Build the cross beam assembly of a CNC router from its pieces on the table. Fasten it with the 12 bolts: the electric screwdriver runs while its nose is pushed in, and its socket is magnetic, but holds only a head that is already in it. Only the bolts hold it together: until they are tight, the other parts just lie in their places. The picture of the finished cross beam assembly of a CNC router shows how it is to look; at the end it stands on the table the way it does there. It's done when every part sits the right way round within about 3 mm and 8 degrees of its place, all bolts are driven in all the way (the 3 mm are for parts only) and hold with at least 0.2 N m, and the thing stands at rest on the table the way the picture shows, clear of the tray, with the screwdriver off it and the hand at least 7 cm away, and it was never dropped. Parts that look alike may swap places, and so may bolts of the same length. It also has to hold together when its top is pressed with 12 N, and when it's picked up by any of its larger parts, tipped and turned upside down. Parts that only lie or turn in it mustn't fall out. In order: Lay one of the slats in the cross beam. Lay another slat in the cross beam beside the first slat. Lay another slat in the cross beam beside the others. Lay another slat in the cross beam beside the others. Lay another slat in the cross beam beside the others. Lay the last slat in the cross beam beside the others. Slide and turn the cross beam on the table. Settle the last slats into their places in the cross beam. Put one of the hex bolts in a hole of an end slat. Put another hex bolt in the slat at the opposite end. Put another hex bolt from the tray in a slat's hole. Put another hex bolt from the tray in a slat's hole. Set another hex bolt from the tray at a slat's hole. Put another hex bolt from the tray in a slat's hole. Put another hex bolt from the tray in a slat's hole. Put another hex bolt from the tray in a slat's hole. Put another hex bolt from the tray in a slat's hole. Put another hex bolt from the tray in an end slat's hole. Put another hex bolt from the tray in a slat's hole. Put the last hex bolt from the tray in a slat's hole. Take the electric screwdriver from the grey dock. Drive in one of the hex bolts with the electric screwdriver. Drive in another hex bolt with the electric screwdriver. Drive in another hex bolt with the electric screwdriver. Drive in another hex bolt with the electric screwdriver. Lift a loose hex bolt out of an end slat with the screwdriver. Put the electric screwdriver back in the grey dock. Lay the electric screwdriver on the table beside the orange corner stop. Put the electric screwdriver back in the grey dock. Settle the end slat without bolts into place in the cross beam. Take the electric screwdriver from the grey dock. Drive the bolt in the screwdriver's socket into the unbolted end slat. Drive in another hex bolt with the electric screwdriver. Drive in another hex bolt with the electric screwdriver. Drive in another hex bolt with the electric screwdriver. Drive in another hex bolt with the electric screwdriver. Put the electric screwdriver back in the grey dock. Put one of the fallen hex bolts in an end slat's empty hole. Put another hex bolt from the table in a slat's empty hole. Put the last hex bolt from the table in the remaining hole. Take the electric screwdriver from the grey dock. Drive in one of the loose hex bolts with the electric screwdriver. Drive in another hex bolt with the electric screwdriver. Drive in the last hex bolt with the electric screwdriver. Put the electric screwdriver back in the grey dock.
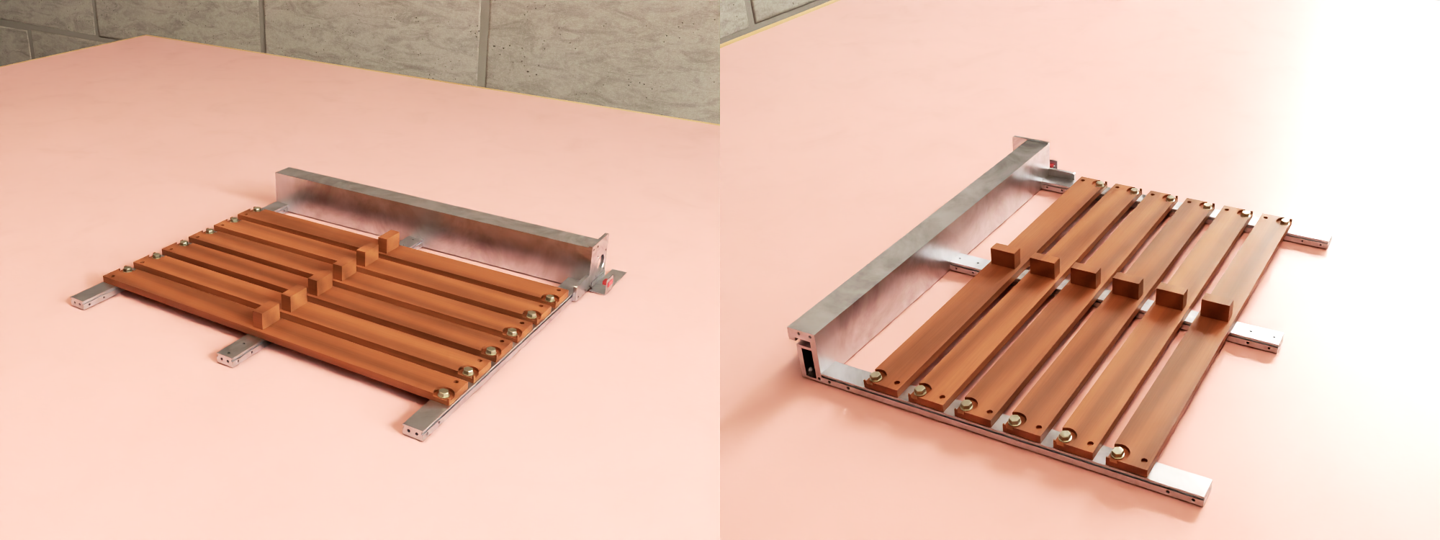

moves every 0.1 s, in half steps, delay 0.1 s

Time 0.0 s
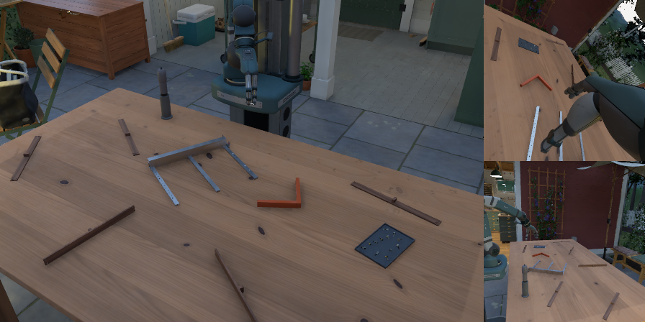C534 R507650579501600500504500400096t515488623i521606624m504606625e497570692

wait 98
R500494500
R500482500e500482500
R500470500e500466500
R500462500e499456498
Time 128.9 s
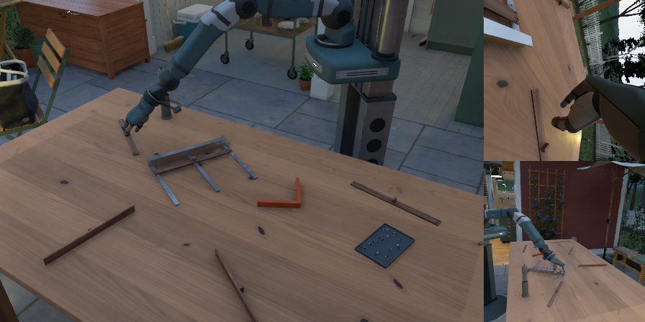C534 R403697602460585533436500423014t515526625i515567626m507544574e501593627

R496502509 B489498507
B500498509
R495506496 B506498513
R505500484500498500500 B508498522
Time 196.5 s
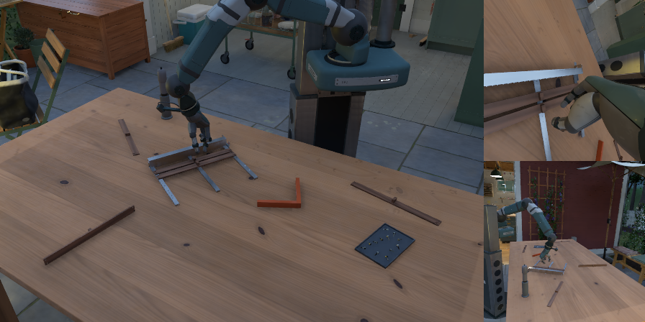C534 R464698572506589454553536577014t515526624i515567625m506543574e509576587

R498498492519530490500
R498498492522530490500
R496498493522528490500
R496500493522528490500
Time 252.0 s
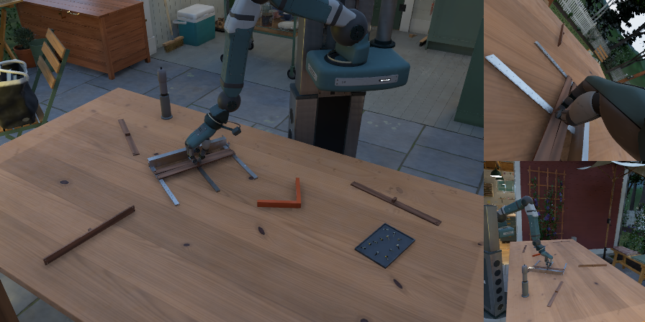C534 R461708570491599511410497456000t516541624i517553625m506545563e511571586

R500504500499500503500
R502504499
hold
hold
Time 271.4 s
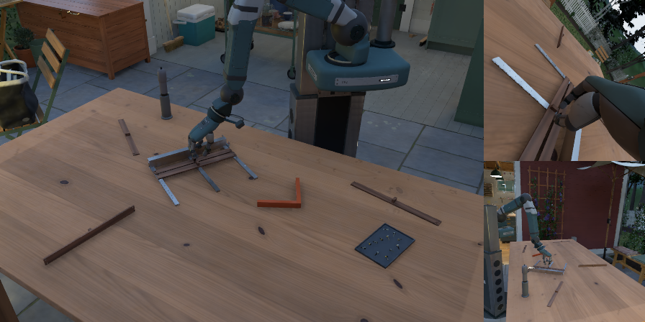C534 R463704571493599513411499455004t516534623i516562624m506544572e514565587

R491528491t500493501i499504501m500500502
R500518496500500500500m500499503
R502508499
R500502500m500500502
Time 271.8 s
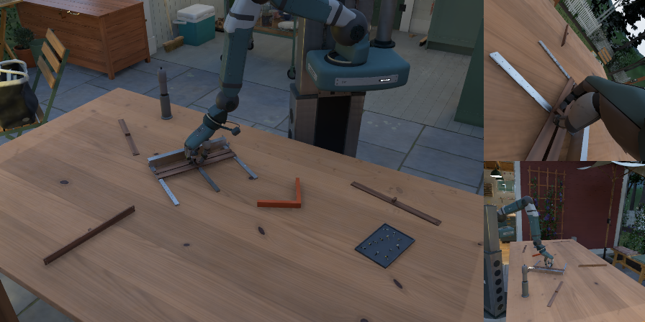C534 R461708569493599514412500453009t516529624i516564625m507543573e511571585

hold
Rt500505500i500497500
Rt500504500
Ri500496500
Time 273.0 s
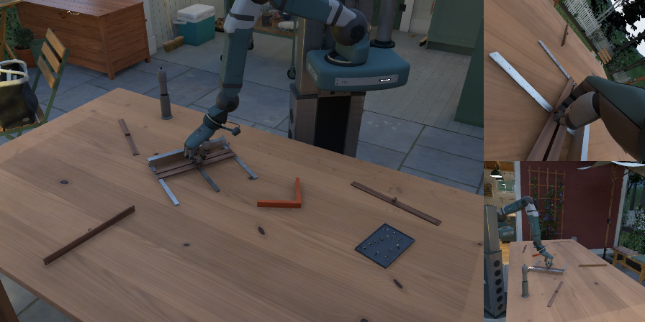C534 R460708569492599514412500453000t515534624i516555626m507543574e511571585

Rt501507498i501494497m500500498
Rt501509498i501493497m500500497
Rm500500497
Ri501492497m500500497
Rm500500497
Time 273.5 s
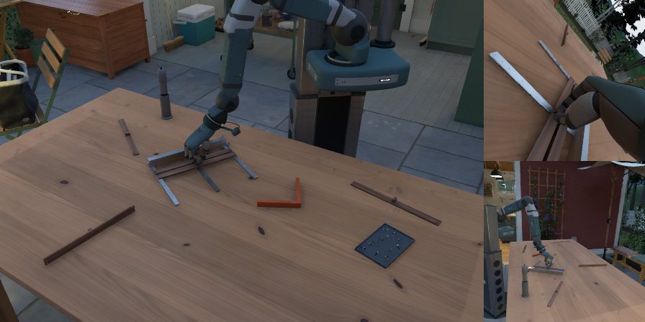C534 R461708569492599514412500453000t515536624i516554626m507543571e511571585

Rm500500497
Rm500500497
Rm500500497
Rm500500497
Rm500500497
Rm500500497
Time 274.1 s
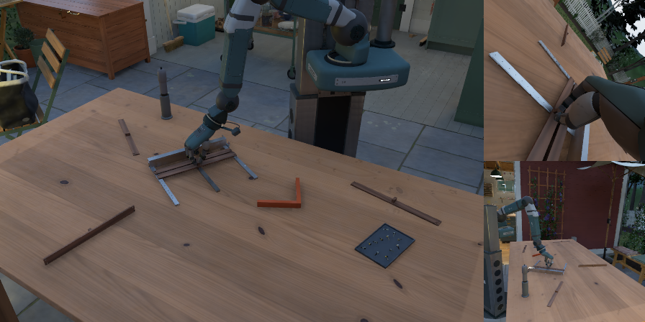C534 R460708569492599514412500453000t515536624i516554625m507544566e511571585

Rm500501498
Rt500507498
Rm500501499
Ri501493498
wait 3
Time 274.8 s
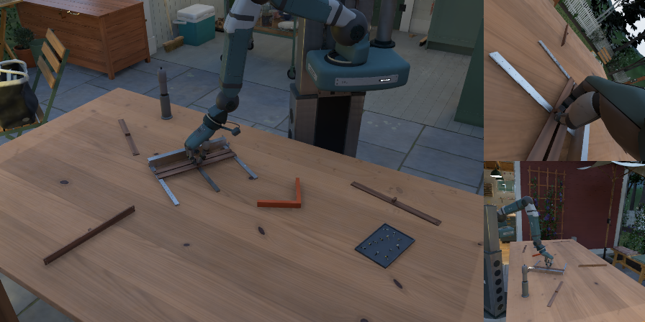C534 R460708569492599514412500453000t515536624i516554626m507545563e511571585

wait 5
R500498500501500497500
R499496503502500495500
hold
R498498501
hold
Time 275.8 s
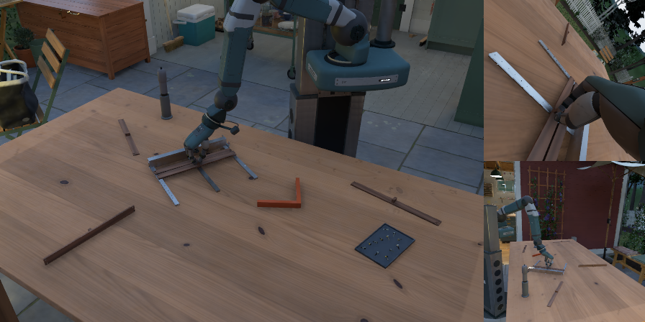C534 R460708569495599515412502453000t515536624i516555626m507545563e512570586

hold
R501500502501500502500
R501502502499500503500
R502504499499500503500
R502504499499500503500
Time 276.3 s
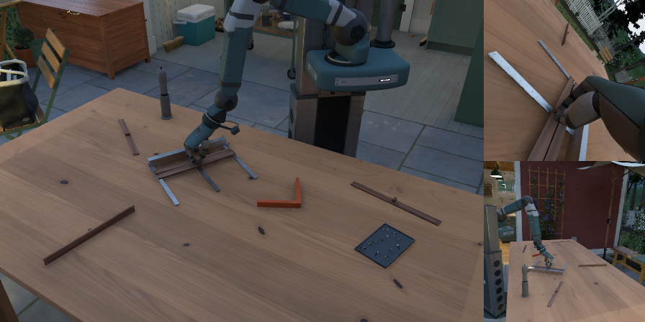C534 R460708570494599514412501453000t515536624i516554626m507545563e511571586

hold
hold
hold
hold
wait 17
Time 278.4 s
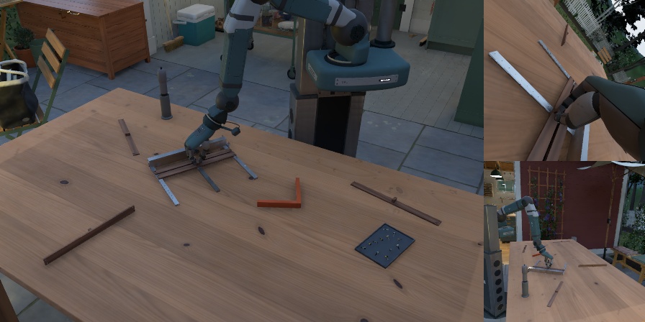C534 R460709569492599514412500453000t515536624i516554626m507545563e511571586

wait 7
Rt501507498
hold
Rt501504499i501496499
Rt500501500i500499500
Rt500498500i500502500
Rt500496500i499504500
Rt500492500i499512500m500500502
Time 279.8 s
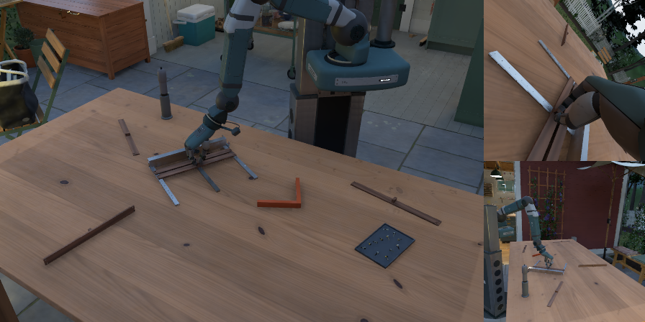C534 R460709569493599514412500453001t515534624i516556626m507545563e511571586

Rt500491500i499514499
Rt500495500i499513499m500499507
Ri499506499m500497506
Ri500499500m499499507
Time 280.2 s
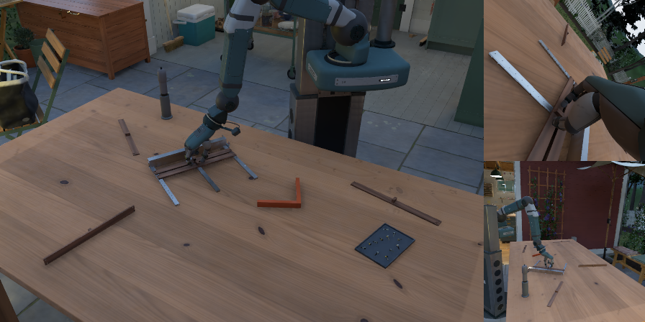C534 R460709569493599514412500453015t515527624i515570625m507544568e511571586

Rm499500505
hold
hold
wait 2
R501496502
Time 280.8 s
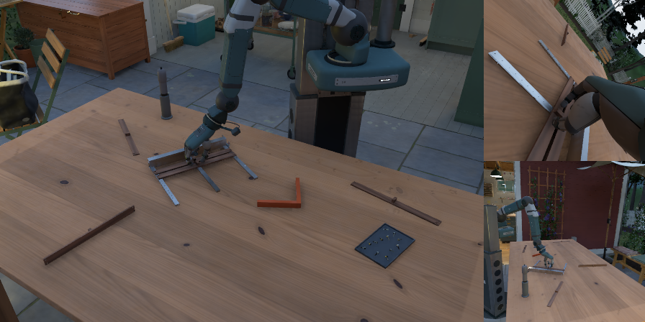C534 R460709569493599514412500453014t515526624i515568625m506543574e511571586

R501488502
R504482503
R510476506
R517474514500502500500
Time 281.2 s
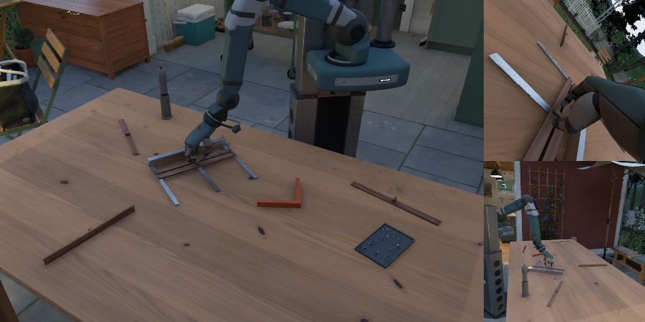C534 R461706570492599514412500453014t515526624i515568625m506543574e512569586

R523480522500504500500
R524488523
R518492517500502500500
R511494512500502500500
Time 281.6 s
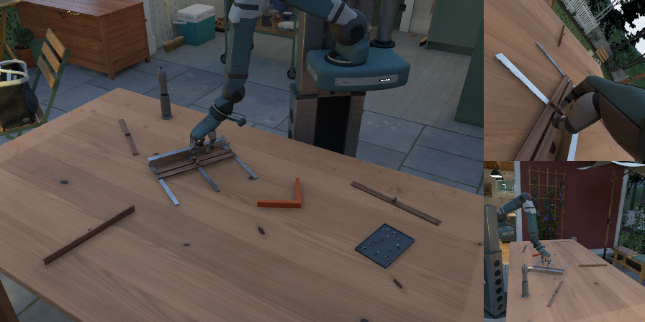C534 R466702574493599514411500455014t515526624i515568625m506543574e514564588

R506498506
hold
hold
hold
hold
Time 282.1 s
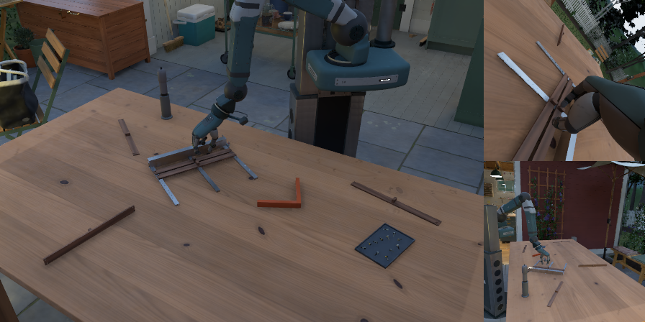C534 R467701575493599514410500455014t515526624i515568625m506543574e515563589

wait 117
R501496502496506500500
R501490502488516499500
R502488504481526499500
R502490504478528501500
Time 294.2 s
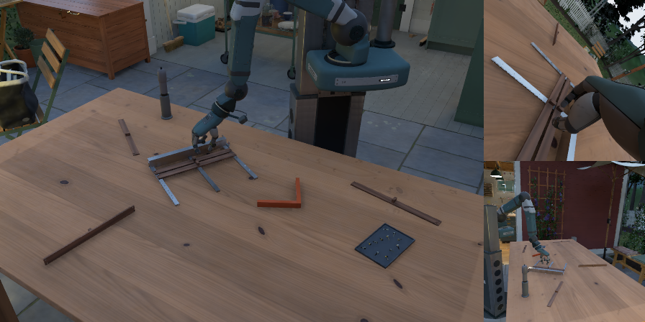C534 R467700575494599509407498463014t515526624i515568625m506543574e515562589

R504492503478528501500
R505494502477528499500
R507496501477528499500
R507498501477528499500
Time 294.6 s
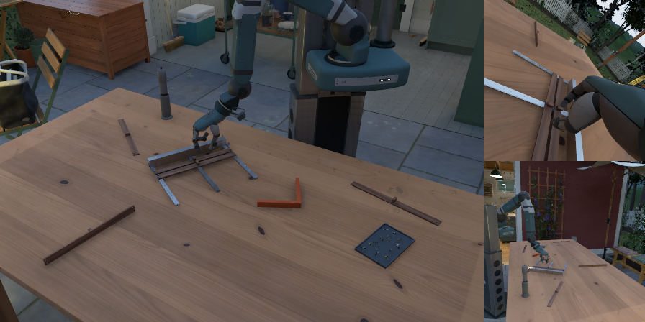C534 R468698575494600493401493485014t515526624i515568625m506543574e515562591

R505500502477526499500
R505500502477526499500
R507500501477526499500
R507498501475526500500
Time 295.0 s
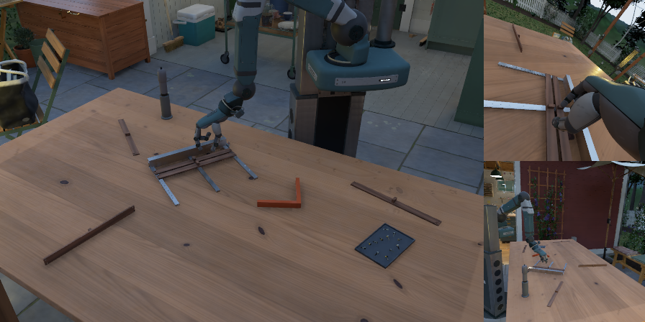C534 R469698575492597477400493507014t515526624i515568625m506543574e515562591

R508500502475526500500
R510502501475526500500
R511502499475524500500
R515502494479520500500
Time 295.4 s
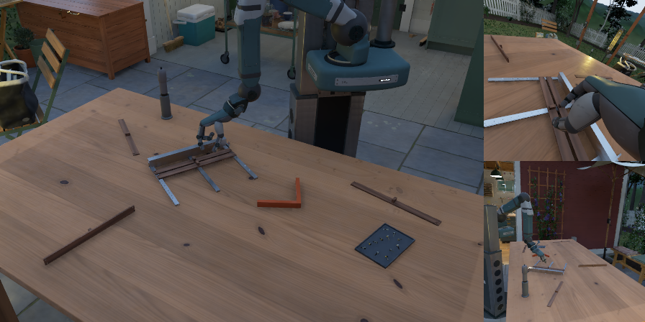C534 R471698574486591461404497527014t515526624i515568625m506543574e513564591

R515500494484512500500
R509500495
hold
R500500500500500500500
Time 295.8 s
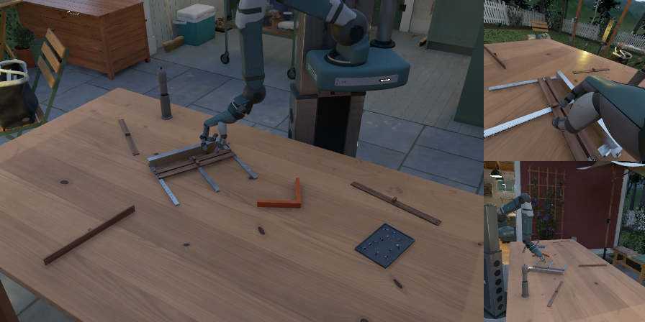C534 R473698573483587454406500535014t515526624i515568625m506543574e513566590

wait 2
B500500498
R498500508500502500500 B500500488
R492500523500506500500 B500500472
R484500538500510500500 B500500456
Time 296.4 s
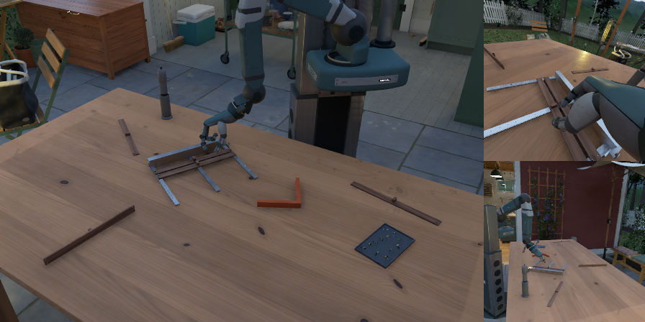C534 R472698575482587454407500537014t515526624i515568625m506543574e512566592

R484500547500512500500 B500500444
R487500548500512500500 B500500436
R492500541500510500500 B500500432
R497500529500506500500 B501500431
